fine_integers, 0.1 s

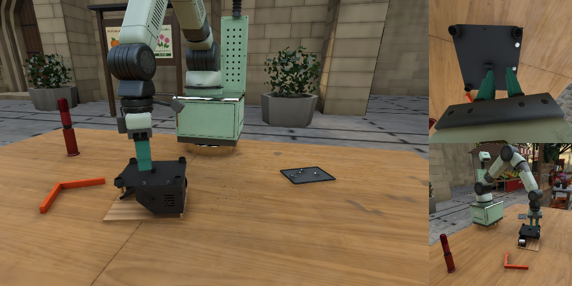R 481 -45 134, 0 2 -100, 88 47 1, 26. Camera 934 229 353, -92 -21 -32, -22 97 0
48075,-4453,13416,-16176,-26807,-212,2616

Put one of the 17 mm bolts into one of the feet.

44861,-488,13233,-13716,-28009,-426,2615
